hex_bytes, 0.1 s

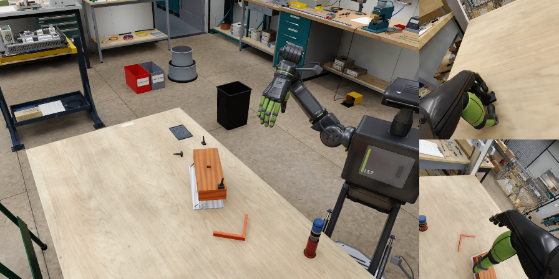R 249 582 1008, 0 100 0, -54 0 -84, 96, tips 15 -12 123, 21 106 124, 4 106 125, -13 107 122, -28 104 102. L 589 1103 578, -21 96 19, 69 1 73, 19, tips 17 -23 106, 17 -71 108, 7 -43 74, -10 -41 65, -22 -39 59. Base. Camera 1103, 1 56 83, 100 -2 0

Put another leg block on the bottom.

8008008008008008000008008008008008008008008008008008008008008008007F38087FF7EF7A87FDCCC80080080080080080080080080080080580C800800800800800800
